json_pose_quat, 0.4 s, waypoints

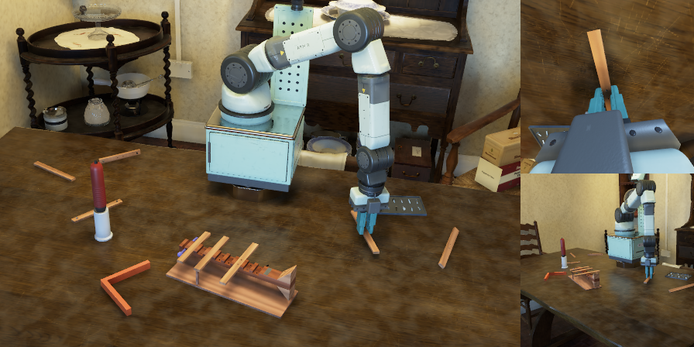R 182 353 30, 0 0 -100, 39 -92 0, 16. Camera 1684 339 1072, -84 -16 -51, -21 98 4
{"arm": {"position": [0.182, 0.353, 0.030], "rotation": [0.002, -0.980, -0.200, -0.002], "gripper": 0.016}}

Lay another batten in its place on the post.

{"arm": {"position": [0.271, 0.275, 0.110], "rotation": [0.014, -0.996, -0.085, 0.001], "gripper": 0.000}}
